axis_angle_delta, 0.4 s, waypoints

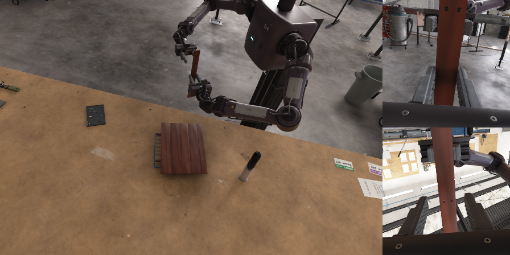R 458 -55 310, 0 100 0, -100 0 0, 49. L 457 11 254, 1 -100 0, -100 -1 0, 28. Base. Camera 869 915 1038, -29 -57 -77, -94 31 12

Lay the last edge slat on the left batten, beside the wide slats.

right position: 0.0 0.1 0.0
left gripper: 2.1
base: 2.0 -1.3 5.3
